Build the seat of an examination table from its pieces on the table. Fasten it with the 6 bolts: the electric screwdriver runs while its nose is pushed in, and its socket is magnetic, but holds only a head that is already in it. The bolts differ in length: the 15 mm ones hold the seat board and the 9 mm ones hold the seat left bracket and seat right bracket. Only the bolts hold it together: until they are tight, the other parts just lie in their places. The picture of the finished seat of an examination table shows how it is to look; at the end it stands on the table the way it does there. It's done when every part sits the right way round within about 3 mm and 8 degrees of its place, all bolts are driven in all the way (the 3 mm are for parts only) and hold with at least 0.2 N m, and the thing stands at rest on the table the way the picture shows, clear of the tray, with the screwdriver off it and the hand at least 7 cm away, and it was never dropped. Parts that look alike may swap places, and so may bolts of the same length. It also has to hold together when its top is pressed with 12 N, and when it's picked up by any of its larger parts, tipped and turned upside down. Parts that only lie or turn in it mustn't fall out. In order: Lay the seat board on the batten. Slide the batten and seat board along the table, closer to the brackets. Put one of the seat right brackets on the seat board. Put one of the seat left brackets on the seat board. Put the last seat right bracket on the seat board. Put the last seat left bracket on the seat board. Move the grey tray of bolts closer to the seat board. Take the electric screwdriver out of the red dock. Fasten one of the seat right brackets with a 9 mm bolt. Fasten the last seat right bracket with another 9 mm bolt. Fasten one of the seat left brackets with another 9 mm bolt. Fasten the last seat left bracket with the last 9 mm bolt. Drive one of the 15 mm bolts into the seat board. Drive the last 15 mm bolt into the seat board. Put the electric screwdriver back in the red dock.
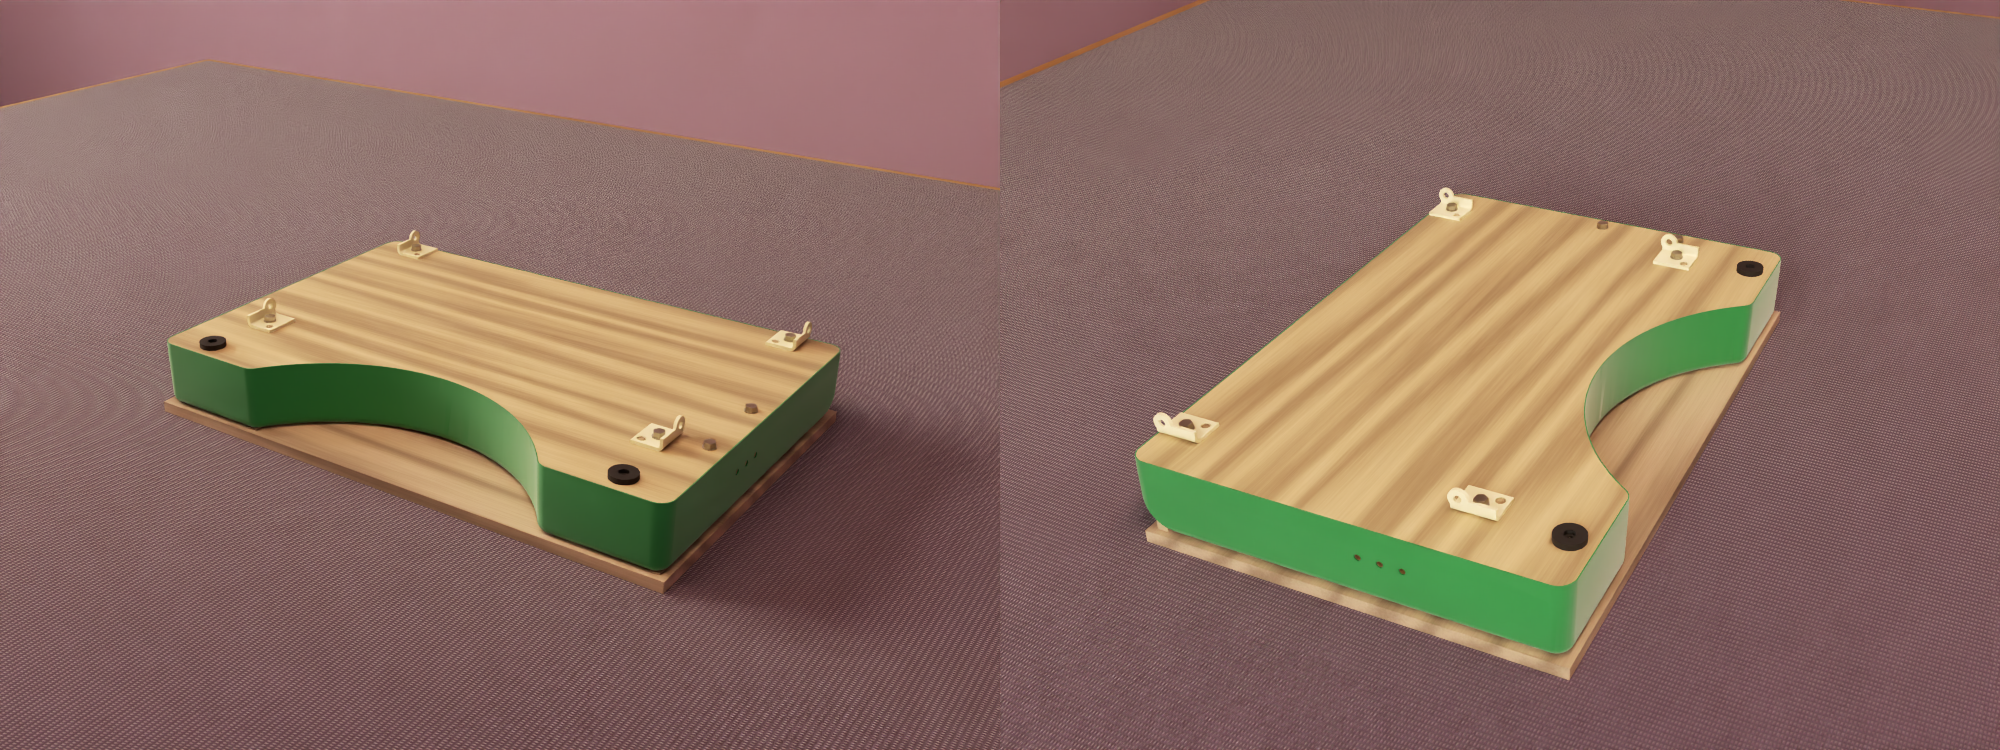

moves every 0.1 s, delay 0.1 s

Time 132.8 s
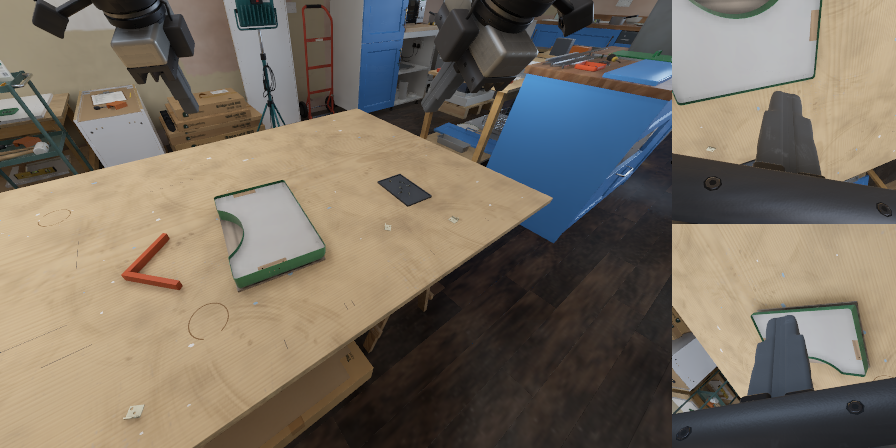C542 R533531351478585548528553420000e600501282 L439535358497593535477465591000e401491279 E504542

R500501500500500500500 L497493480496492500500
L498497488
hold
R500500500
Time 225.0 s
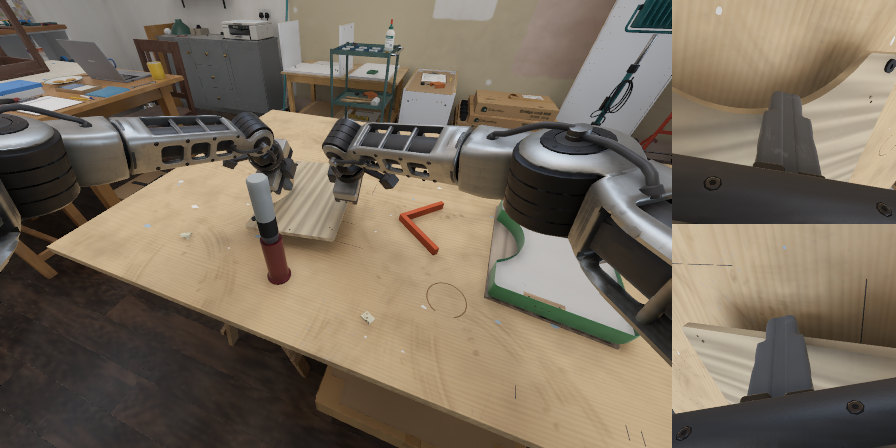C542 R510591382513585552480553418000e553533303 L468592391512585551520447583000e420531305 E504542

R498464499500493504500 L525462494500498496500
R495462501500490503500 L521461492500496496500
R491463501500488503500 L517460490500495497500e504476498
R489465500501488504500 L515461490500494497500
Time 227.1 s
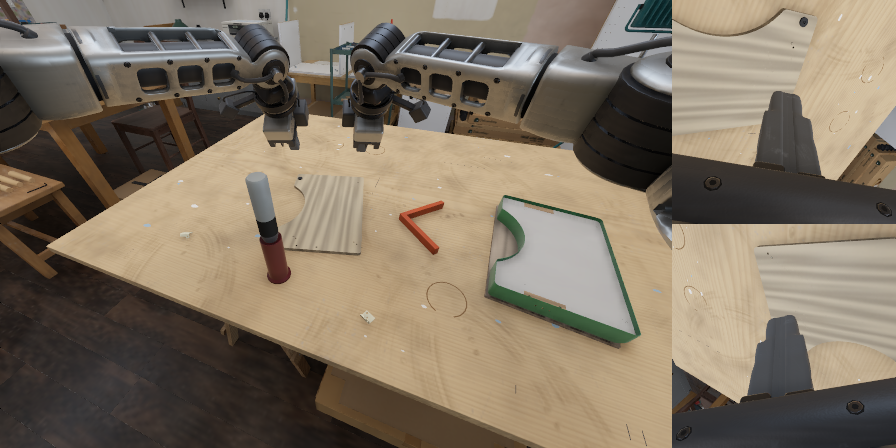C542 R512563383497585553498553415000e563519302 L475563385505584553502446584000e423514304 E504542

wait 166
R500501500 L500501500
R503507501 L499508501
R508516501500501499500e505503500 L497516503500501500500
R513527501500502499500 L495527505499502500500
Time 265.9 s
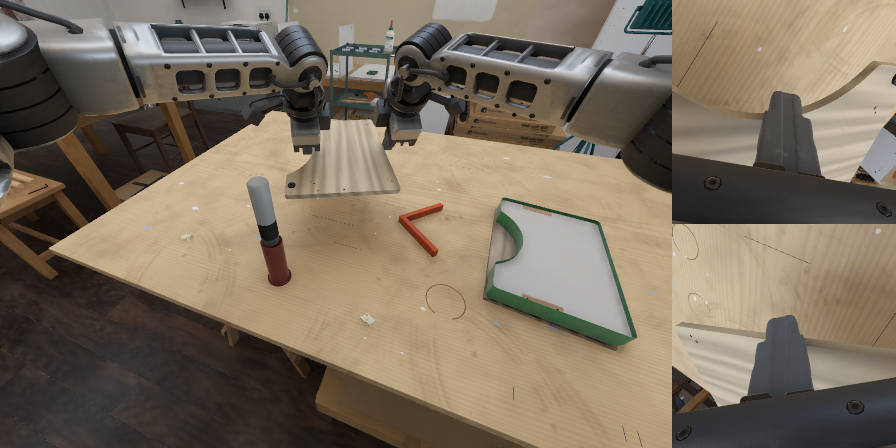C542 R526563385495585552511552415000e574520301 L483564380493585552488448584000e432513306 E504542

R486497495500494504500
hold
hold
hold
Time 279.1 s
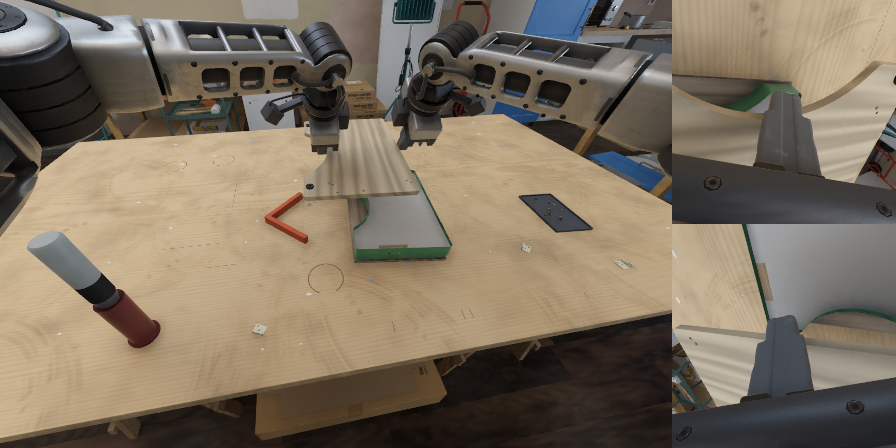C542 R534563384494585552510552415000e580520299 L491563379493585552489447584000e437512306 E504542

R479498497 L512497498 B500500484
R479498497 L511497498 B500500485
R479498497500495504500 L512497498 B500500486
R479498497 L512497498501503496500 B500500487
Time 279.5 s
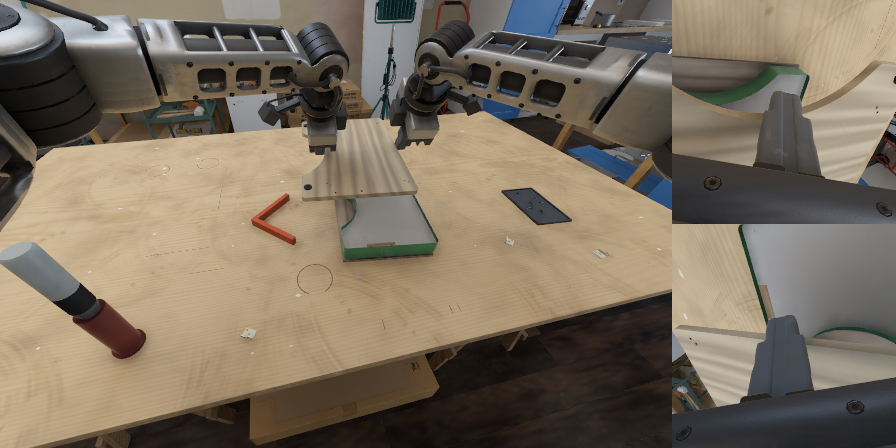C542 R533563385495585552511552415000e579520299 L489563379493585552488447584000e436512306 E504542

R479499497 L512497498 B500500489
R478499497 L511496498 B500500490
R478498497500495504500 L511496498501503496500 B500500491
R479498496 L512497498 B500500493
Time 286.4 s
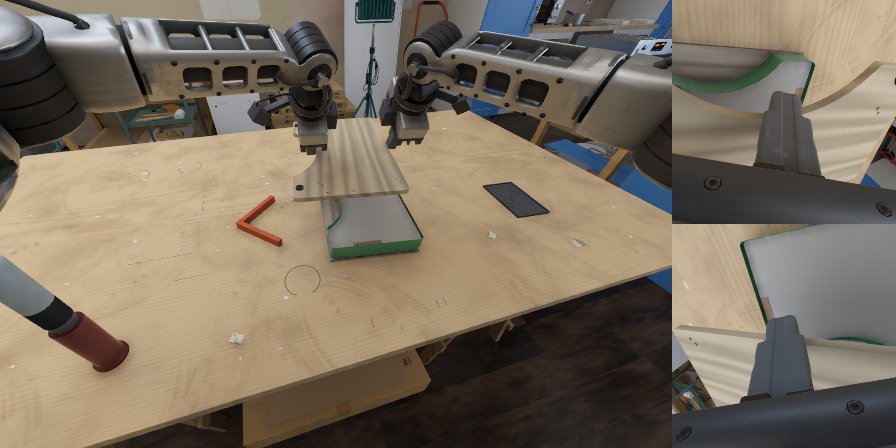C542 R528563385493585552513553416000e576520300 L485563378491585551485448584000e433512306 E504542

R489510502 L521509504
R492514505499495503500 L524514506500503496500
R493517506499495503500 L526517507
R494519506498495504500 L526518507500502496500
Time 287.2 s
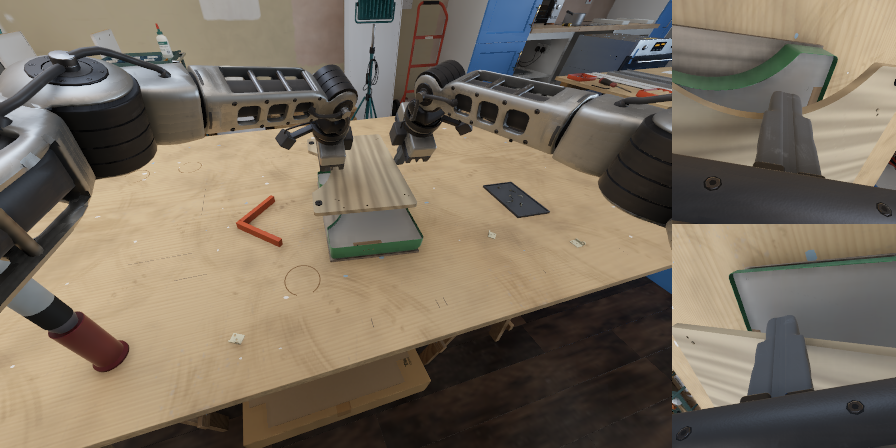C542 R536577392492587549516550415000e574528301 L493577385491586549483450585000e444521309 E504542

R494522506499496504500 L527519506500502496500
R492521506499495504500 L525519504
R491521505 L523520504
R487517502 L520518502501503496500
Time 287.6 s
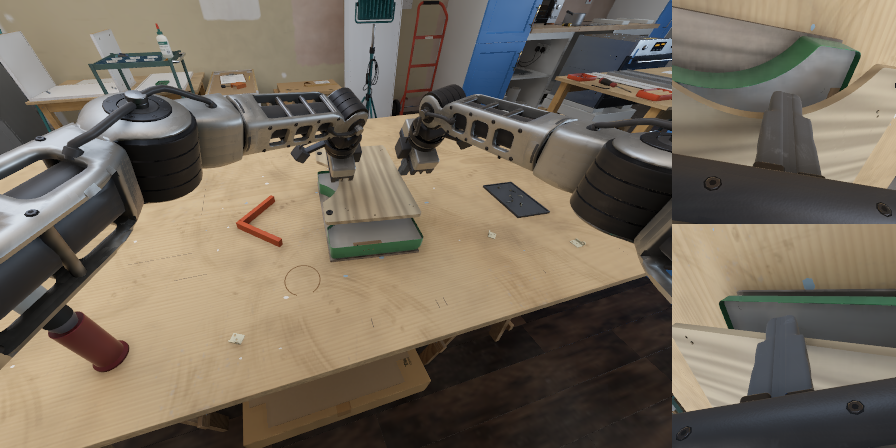C542 R540586396491587548517549414000e571533302 L497587388490587548482451585000e454528309 E504542

R485513499 L517513500
R483507498 L516505499
hold
hold
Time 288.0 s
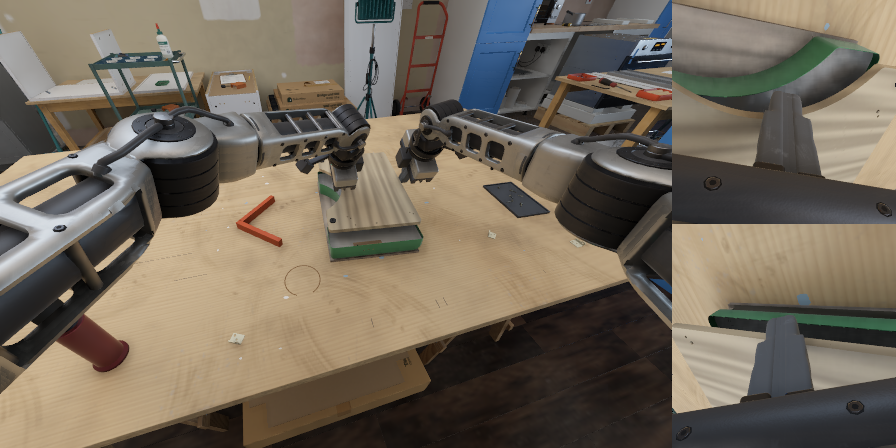C542 R541592397491587548517549414000e569537302 L499592389490587548482451585000e458532308 E504542

hold
L515498498
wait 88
R482499496 L515498496
R482501491499496504500 L514499492499503497500
R481504487497496505500 L514501488498503497500
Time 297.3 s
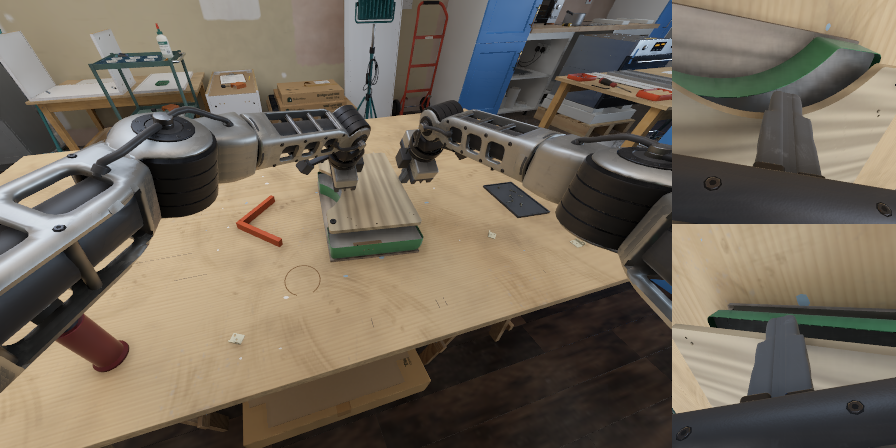C542 R541592396491587548517549414000e569537302 L499592389490587548482451585000e458532308 E504542

R482504486497496505500 L514502486498502497500
R481504487497496505500 L514502487
R482503488 L515501489499503497500
R481502490498496504500 L514500490498503497500
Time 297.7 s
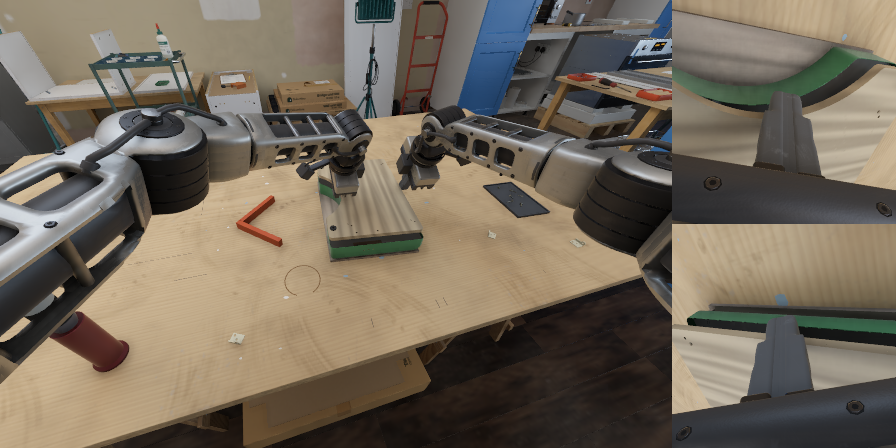C542 R541594392490589544517546413000e574537301 L499594384489588546482453586000e455532309 E504542

R481501491498496504500 L515500491
R482501491 L515500492499503496500
R482501493499497505500 L515500495
R482501496 L515500497
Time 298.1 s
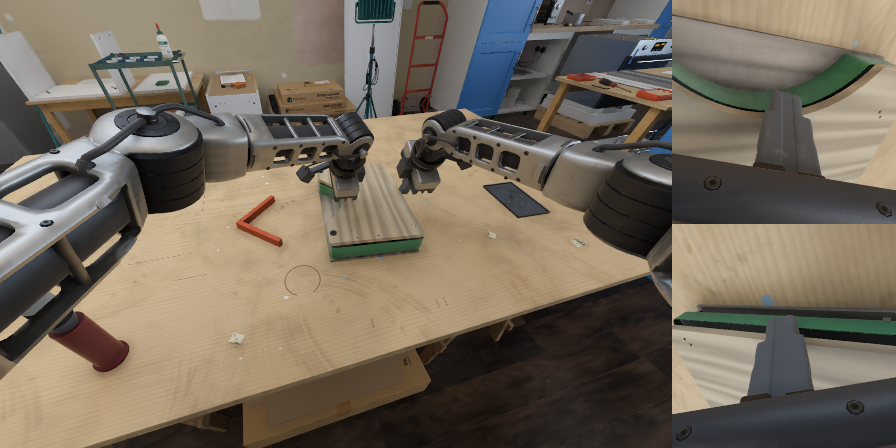C542 R541596389490590543517544412000e576538301 L499595381488589543482455588000e454532309 E504542

R481501497 L515500498
R481501497 L515500499
R482500498 L516499500
R483498499 L517499500
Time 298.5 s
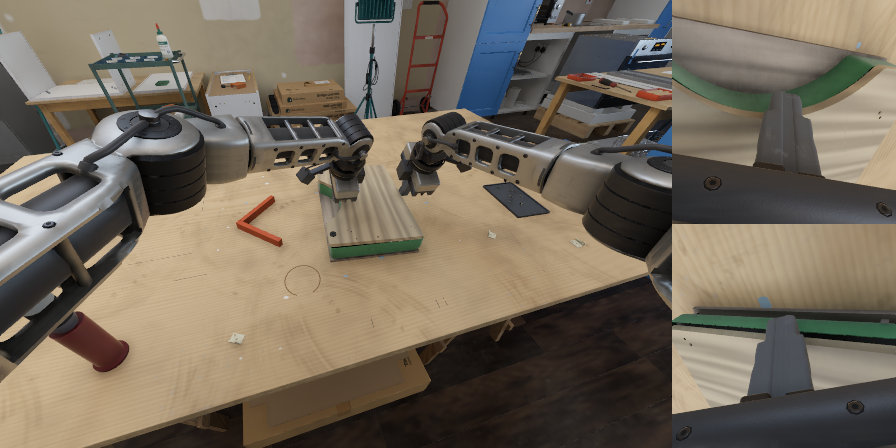C542 R541597390489590543516544412000e576538301 L498596382488590543482456588000e454532309 E504542

R484498499 L517498500
R484498499 L517498500
R484498499 L517497500
R484497499 L517497500
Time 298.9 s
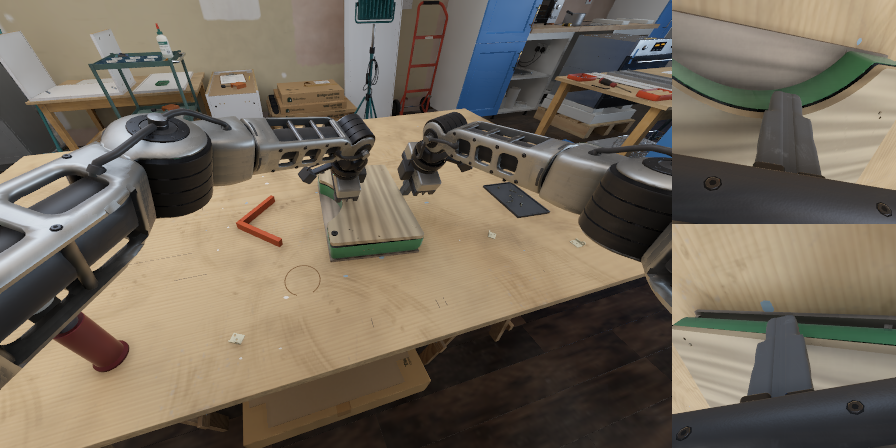C542 R542597390489590543517544412000e575539301 L499596382488590543482456588000e456533308 E504542

R484497500 L518497501
R484498500 L518498501
R483498500500496503500 L517499501501503495500
R482498499500496502500 L517500500501503494500
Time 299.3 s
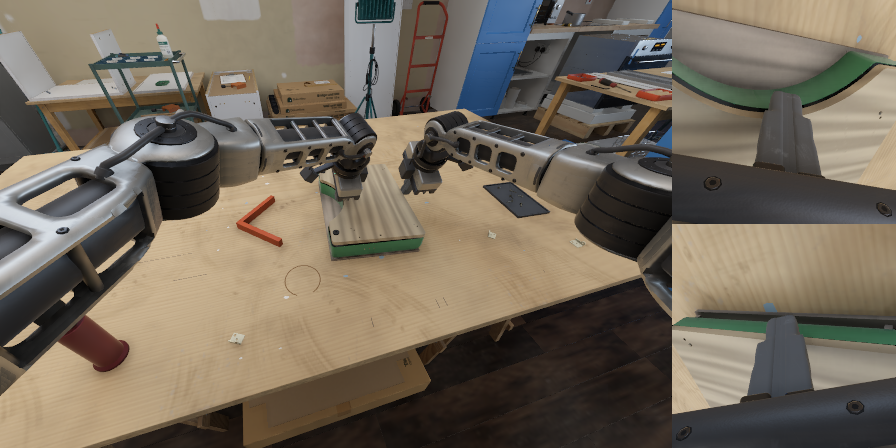C542 R543597391489590543517544412000e574539301 L500596383488590543482456588000e458533308 E504542

R482498498 L516500499501503494500
R482498498499497503500 L516499498501503494500
R482499497 L515499498
R481500497 L514499499500503495500
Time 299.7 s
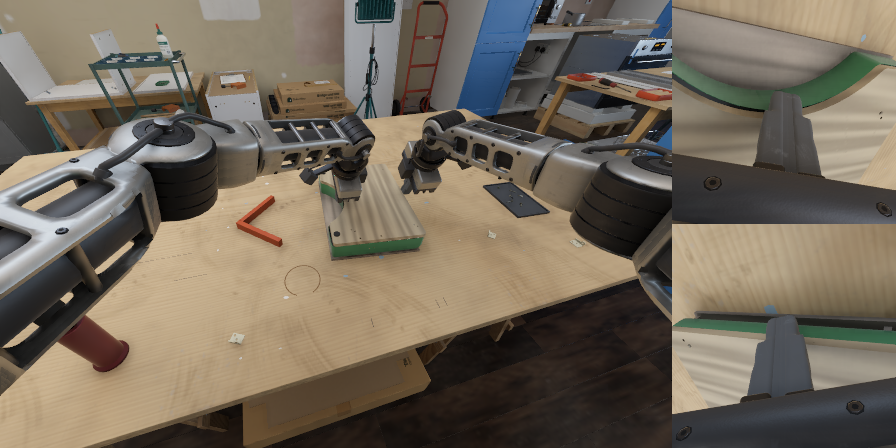C542 R543597391491590542518543411000e573539301 L500597383490590543481456588000e457534308 E504542

hold
hold
L515499498
hold
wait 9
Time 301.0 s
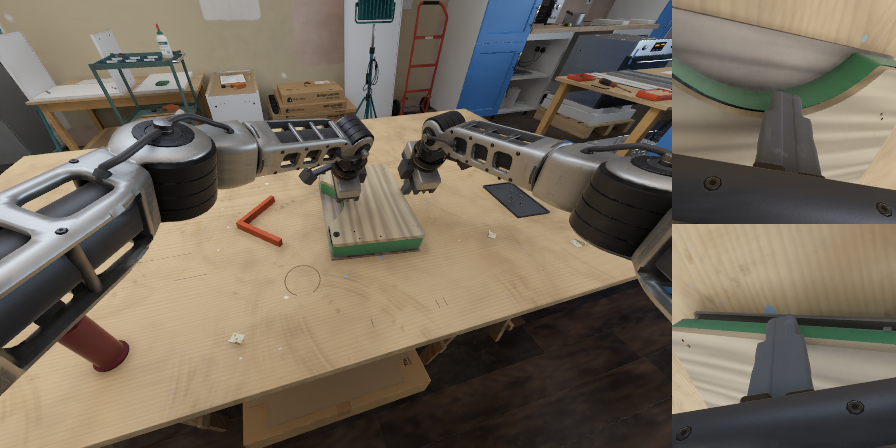C542 R543597391491590542518543411000e573539301 L500597383490590542480457588000e457534308 E504542

hold
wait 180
R481496497 L515496499
R481493498 L515492499
R480491497 L514490498501504496500
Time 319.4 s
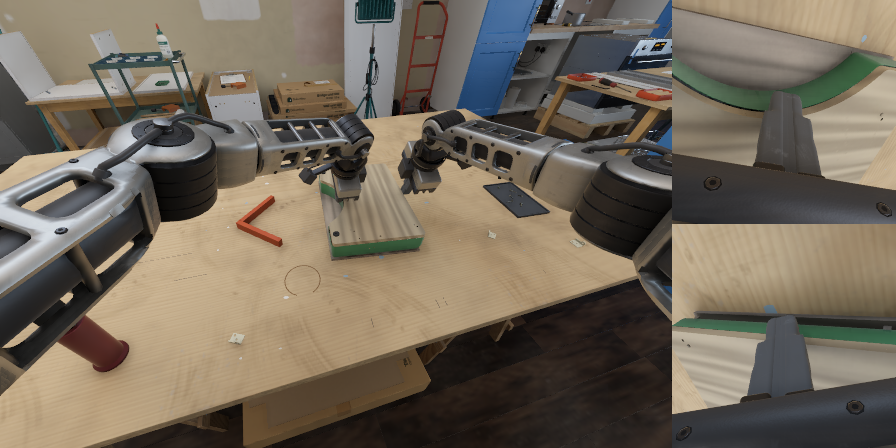C542 R543597391491590542518543411000e573538301 L500597383490590542480457588000e457534308 E504542

R480493495499497505500 L514491497501504497500
R480495495 L514493497
R480496495500498505500 L514493497501504497500
R479496495
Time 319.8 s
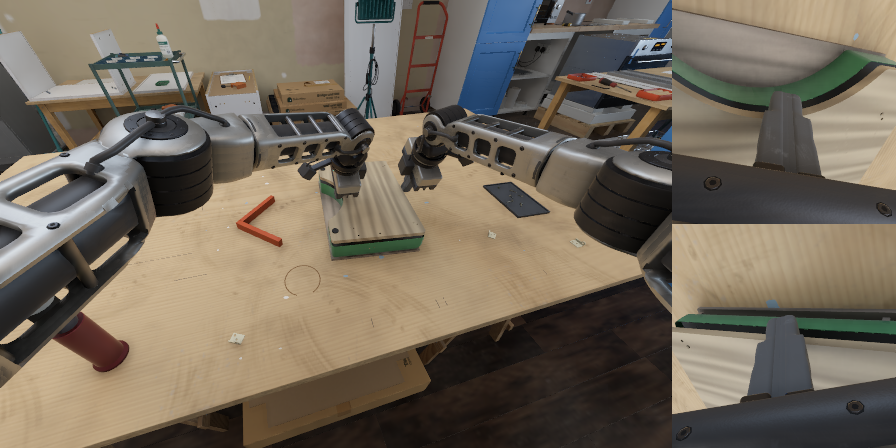C542 R542595391491590542517543411000e574537301 L500594383490590542482456588000e456532308 E504542

hold
hold
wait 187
R481498497499496505500 L516498498500503496500
R481499497497496505500 L515498498498503496500
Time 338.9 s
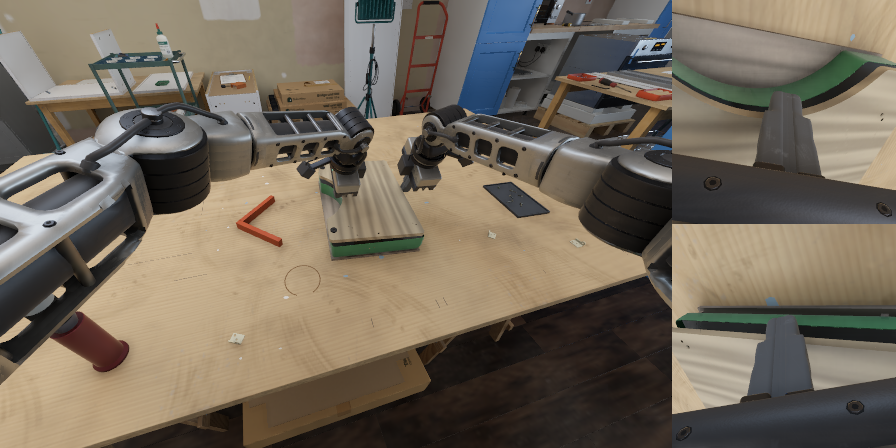C542 R542594390491590542516543411000e575537301 L499594383489590543482456588000e455532309 E504542

R481501497496496505500 L515499497496503496500
R482501496496496505500 L515499496496502496500
R482501496496496505500 L516500496497502496500
R482501497 L515500497
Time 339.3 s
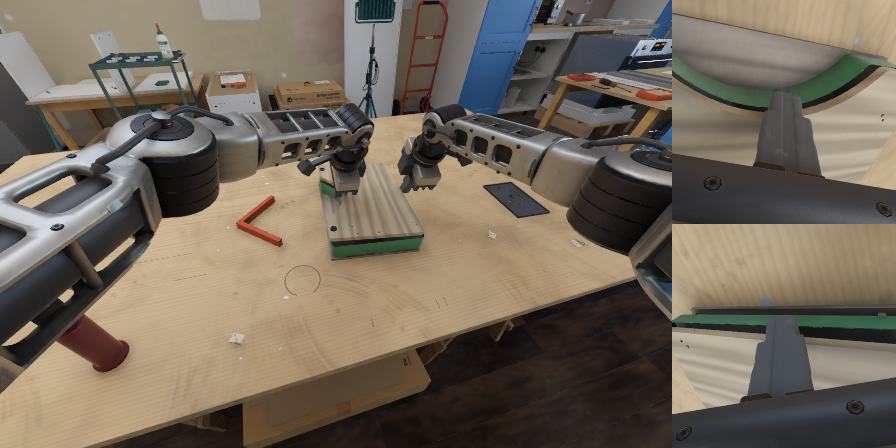C542 R542595390490592538516539409000e572538302 L499594383489592538482461590000e458532308 E504542

R482501498 L515501498
R482501498 L515502498
R482501497 L515502498
R482500498 L515500499
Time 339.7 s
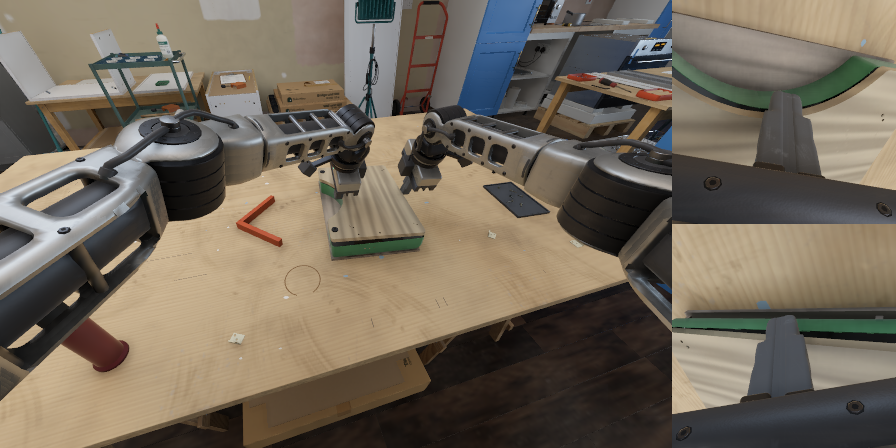C542 R542597390489593536516538409000e570538302 L499595382489592536482462591000e459533308 E504542

R483498499 L516499500
R483498500 L516499500
R482498500 L516498500
R482497500 L516498500
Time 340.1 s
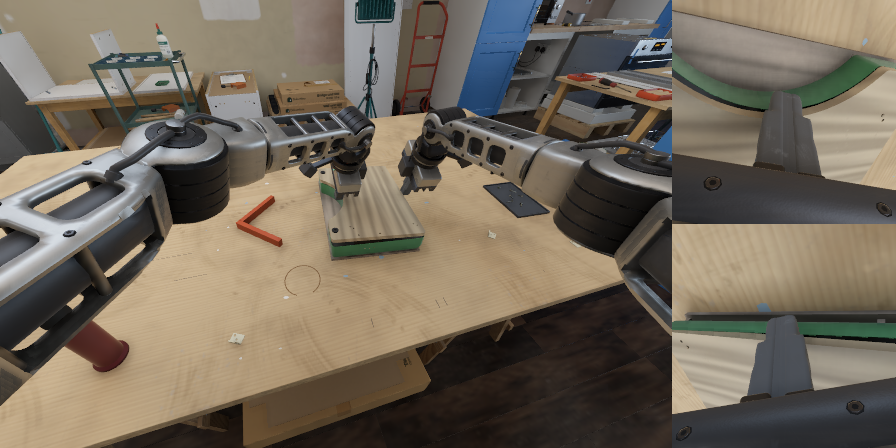C542 R543597391489593536516537409000e569539302 L500596383489592537482462591000e461534308 E504542

R483497500 L516498500
R482497500500496503500 L516499500
R482498500 L516500500501503494500
R482497499500497502500 L516501499
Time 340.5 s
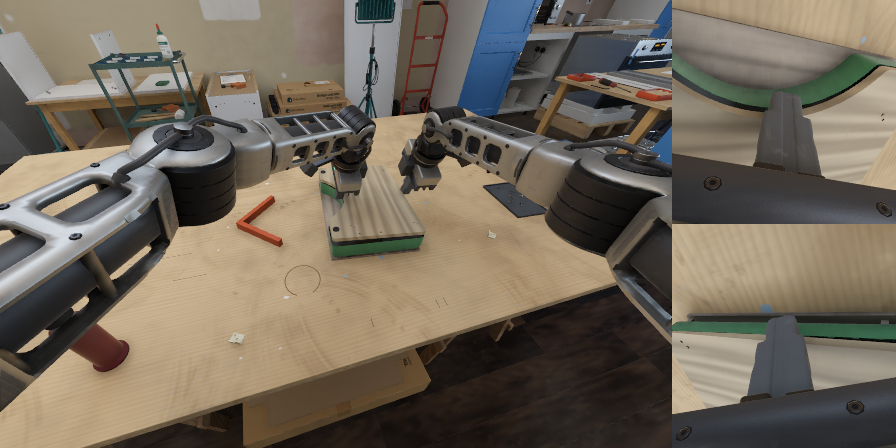C542 R543597392490593536517537409000e567539303 L500596384488592536482462591000e463535307 E504542

R482498498 L516501499501503494500
R482497498500497502500 L516500499501503494500
R482499498 L516500499501503494500
R482500498
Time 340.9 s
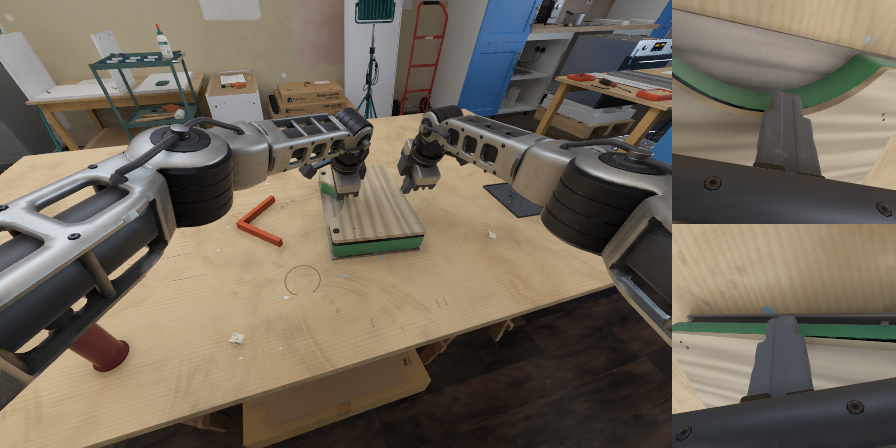C542 R543597392492593536518537409000e566538303 L500597384491593537481462591000e461535308 E504542

R482501498499497504500 L515499499500503495500
L515499499
hold
hold
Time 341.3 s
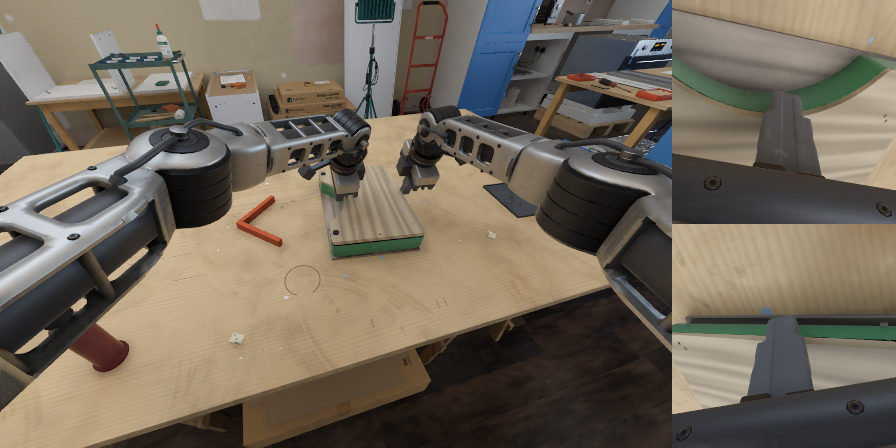C542 R543597392493593536518536409000e565539303 L500597384492593536481463591000e461535308 E504542

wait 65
R484498499 L513497499
R486498500 L511497500
R488498500 L509497500
R490498501 L507497500
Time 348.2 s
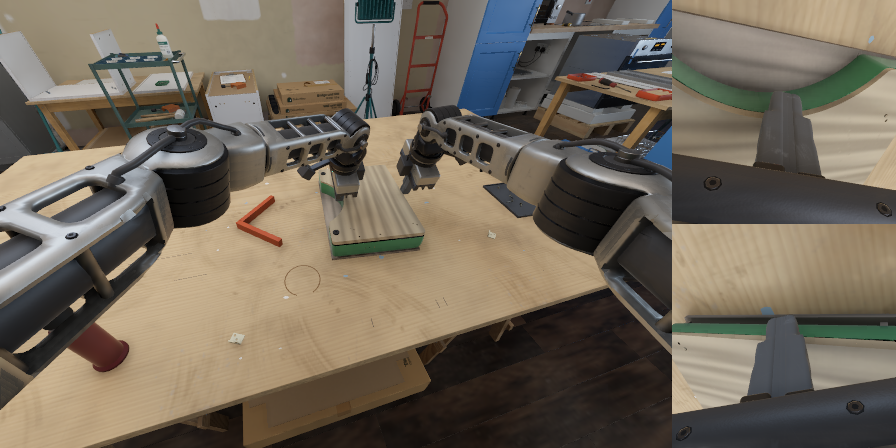C542 R543597392492593535518536409000e564539303 L500597384493593536481463591000e460535308 E504542

R492498502 L505497500
R494498502 L503497501
R499499502 L499499502
R503500503 L497500502
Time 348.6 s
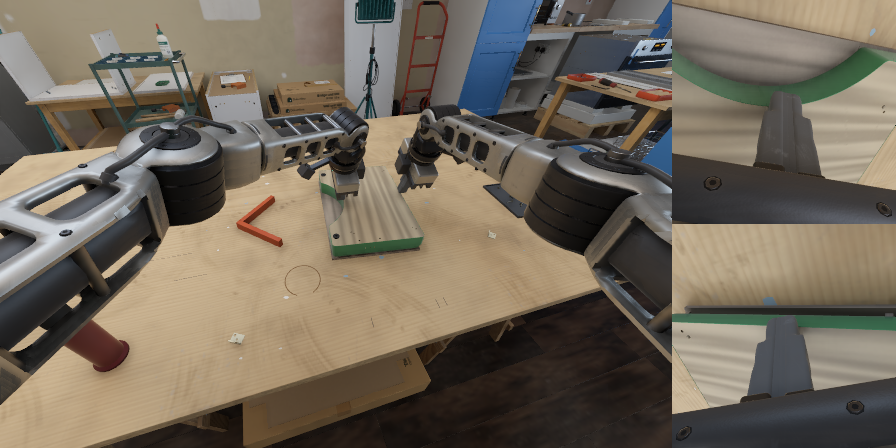C542 R541597393489593535519537409000e562539303 L501597384496593537482463591000e459535308 E504542

R502500503 L497500502
R502500502 L497499502
R502500503 L497499502
R502499502e477499500 L497500501
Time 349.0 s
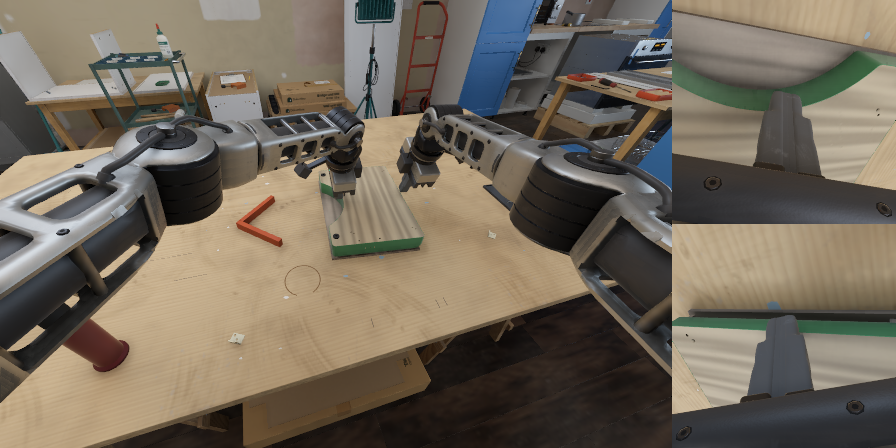C542 R542597394489593535519537409000e558539303 L499597385496593537482463591000e458535308 E504542

R502496501 L495497501
R505494501e505497500 L494494500
R505495501 L496495500
hold
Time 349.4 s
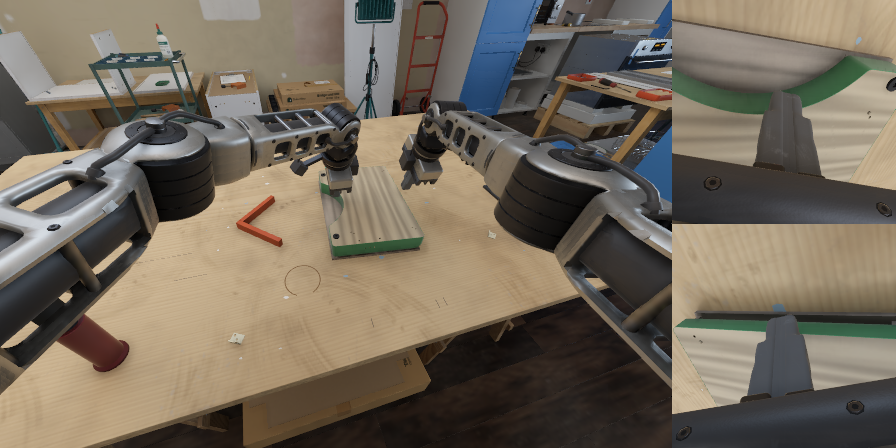C542 R544595394488593535519537409000e553538303 L497595385496593537482463591000e456534309 E504542

R500500500
hold
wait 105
R501501503503501500500e522502499 L501503500503500500500
R502504500505501500500 L501507499507501501500
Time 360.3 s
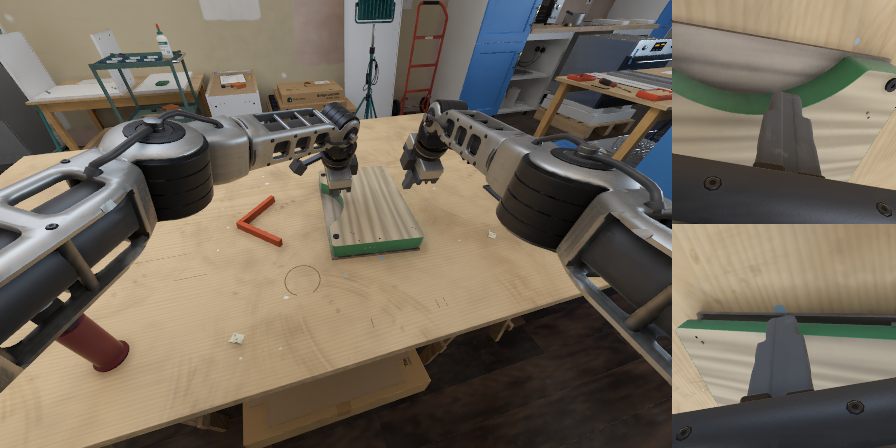C542 R544595394489593535519537409000e554538303 L497595385496593537482463591000e455534309 E504542

R502508494506502501500 L502510497509502502500
R501509491507502501500 L503511497510503502500
R500509491508502502500e537500491 L503510498509502501500
R500509492508502502500 L506507499506501500500
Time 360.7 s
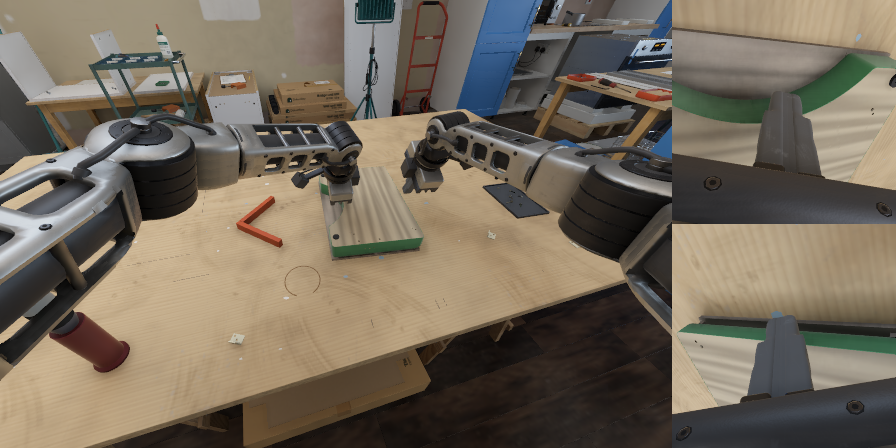C542 R545598393489589544516545412000e573540301 L498599384495587548485452586000e450534309 E504542

R498506494506501502500 L508503500
R495502496503500501500 L510501500
R493502498 L510501500500501500500
R493501499
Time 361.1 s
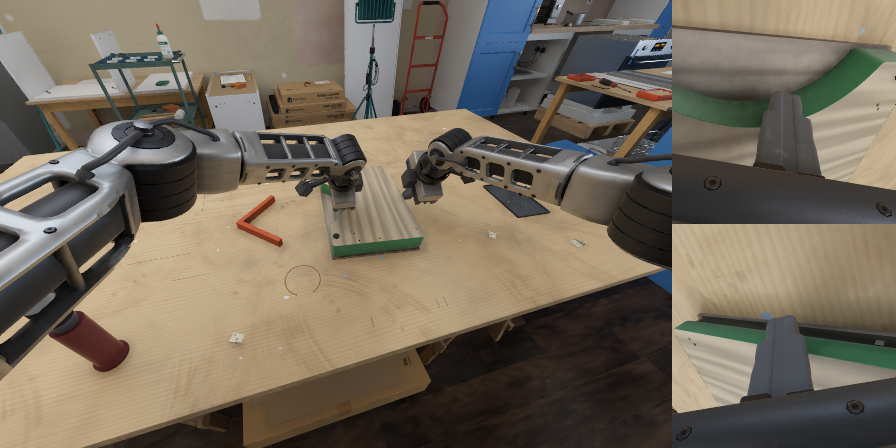C542 R544600390488585552513553416000e582539299 L500601384494585553486447583000e451535309 E504542

R491501499
R491500499
hold
hold
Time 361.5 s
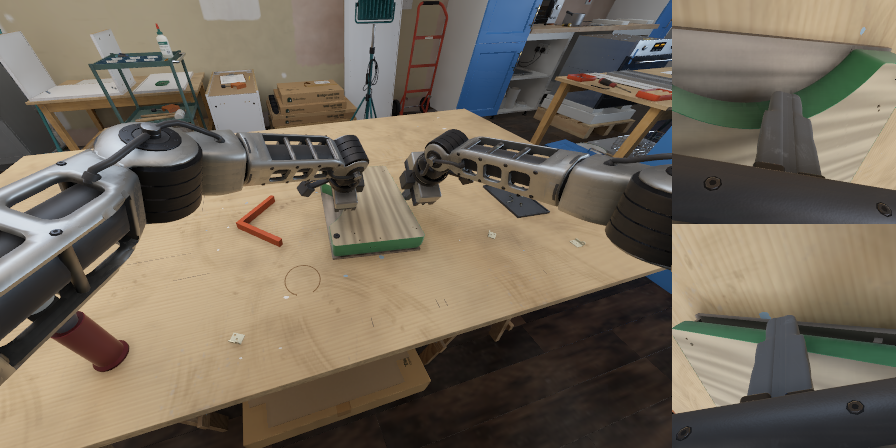C542 R544601390490585552513553416000e581539299 L500601385493585553486447583000e452535309 E504542

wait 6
R491500499
R488500499 L512499500
R485500498 L515499500
R487499490500500502500 L519498495500504497500
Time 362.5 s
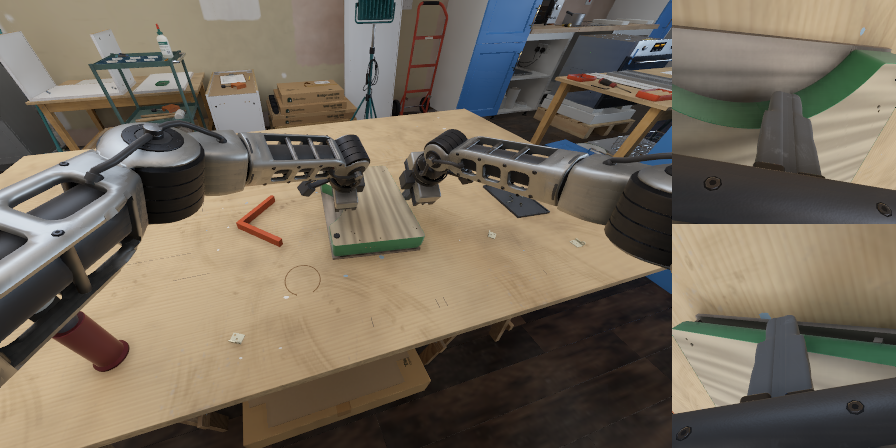C542 R544601390491585552513553416000e581539299 L500601385492585553486447584000e453535309 E504542

R490497480500502503500 L522496488501507497500
R493497471500504503500 L524496481501510497500
R495497468499505503500 L526496477500512496500e492490501
R496497467499505503500 L527496475500512496500
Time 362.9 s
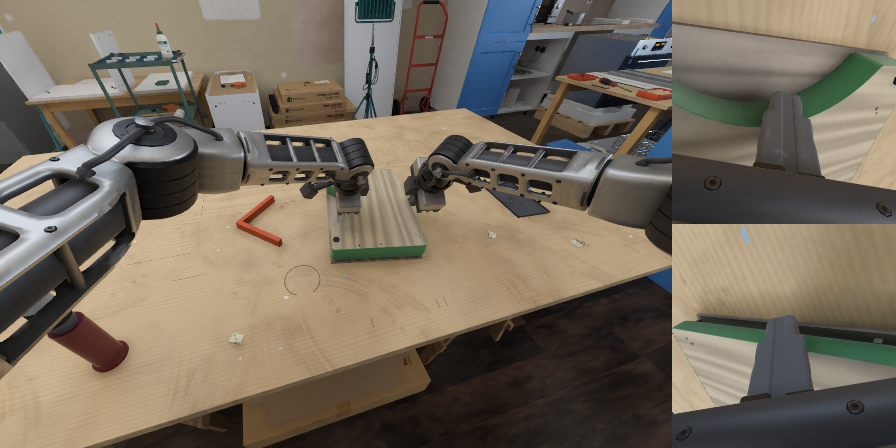C542 R547600382496585553506553416000e588537296 L503601380495584553491446584000e451534309 E504542

R497497466500505503500 L528496473500512496500
R497498466500505504500 L528496472500512496500
R496499467500505504500 L529497473500512496500
R496498468500505503500 L529497473499513496500
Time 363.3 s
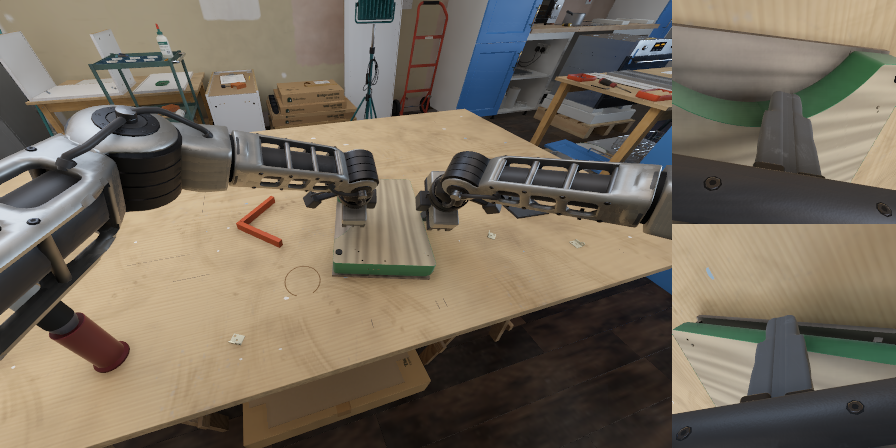C542 R552601368502585553496553415000e599535290 L508601371501584554502446584000e448531309 E504542

R495498467500505503500 L528498472499513496500
R495498468500505503500 L528497472499513496500
R495499468500505504500 L529497472499513496500
R495498473500504504500e511508489 L528497474499511495500
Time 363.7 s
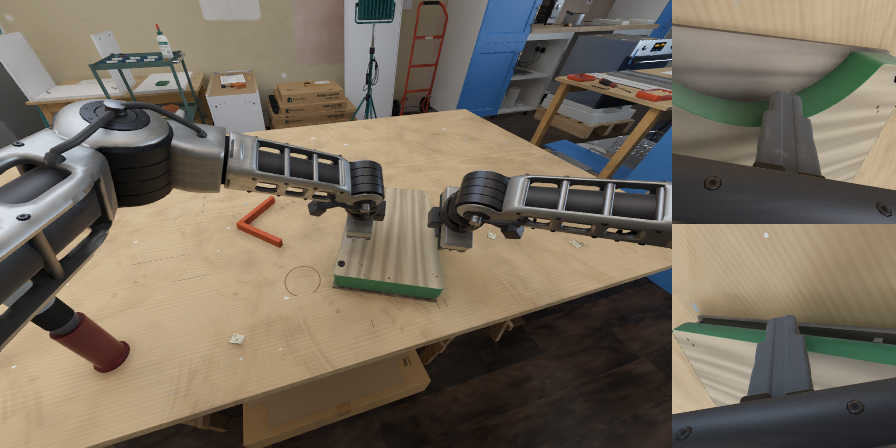C542 R557601354509585553485553417000e606535284 L514601362507585553513447584000e446530309 E504542

R493498479500502503500e508516490 L526497477499510495500e503497500
R490498488500500503500 L522497483
R488498496 L519497488
hold
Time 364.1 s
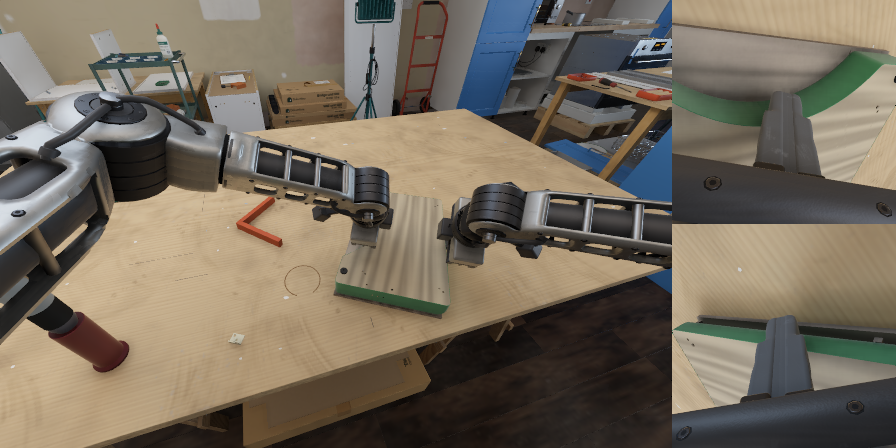C542 R559601346513585552479553418000e611539279 L517601358511584553518446582000e446528309 E504542

L516497491498505496500
hold
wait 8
R487498501
R491497500 L512497492
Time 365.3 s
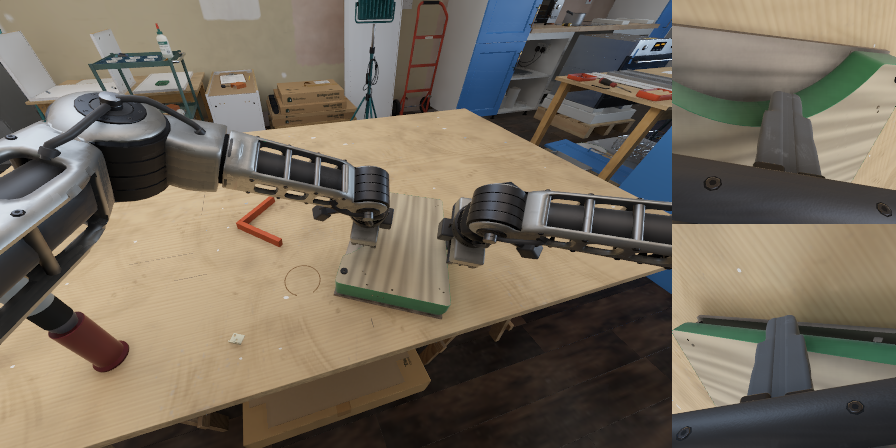C542 R559601346513585552479553418000e611539279 L517601357511585552518447583000e446528309 E504542

R496497498 L508497493
R500496499 L503496495
R505494499 L498495498
R508491499 L493491501
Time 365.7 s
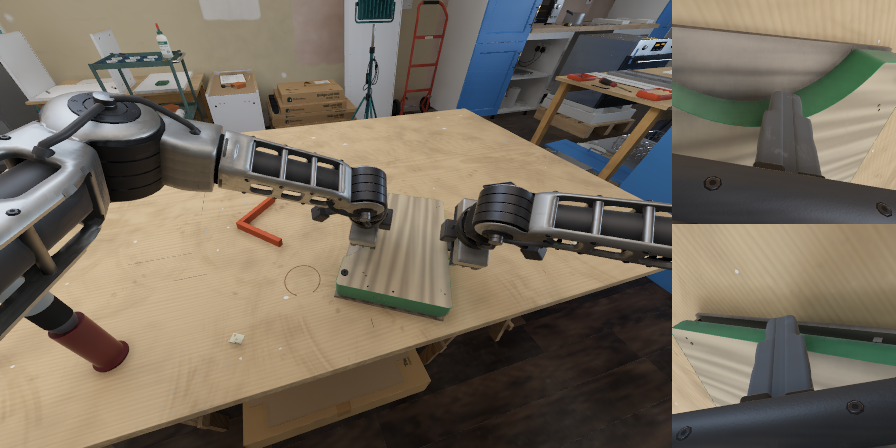C542 R560600345510585552480553417000e613539277 L517600356514585551519447583000e444528309 E504542

R510488498 L490487503
R508481498 L492480502
R506478499 L495477501
R504480500 L496481500
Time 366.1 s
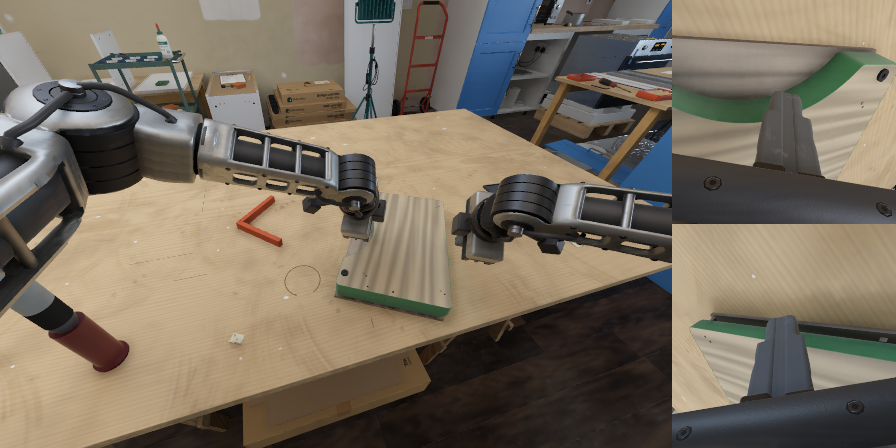C542 R564593345509585552480553418000e616536273 L514593357516585551519447582000e439524309 E504542

R502487500 L497487501
R501493500 L498493501
R501498500
hold
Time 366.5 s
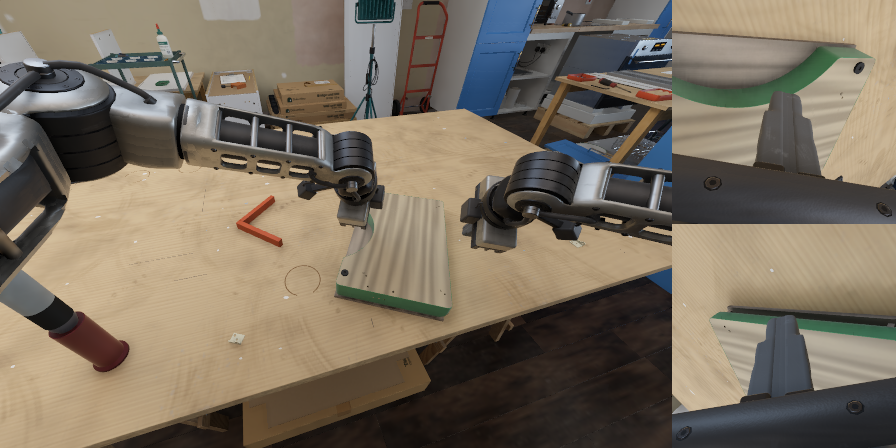C542 R564588345509585552480553417000e617534273 L513588357516585551519447583000e438522308 E504542

hold
hold
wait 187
R500498500 L500498500e501494500
R500491500 L500491500
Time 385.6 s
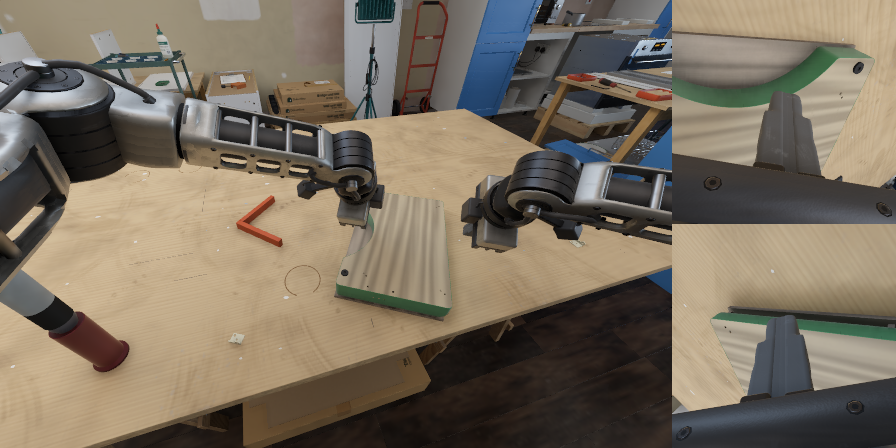C542 R564589345509585552480553417000e617535273 L513589357516585550519447583000e438522308 E504542

R500483500e500484500 L500483500e501482500
R500477500e500476500 L500477500e501476500
R500474500e500472500 L500474500e501472500
R500477500e500476500 L500477500e500476501
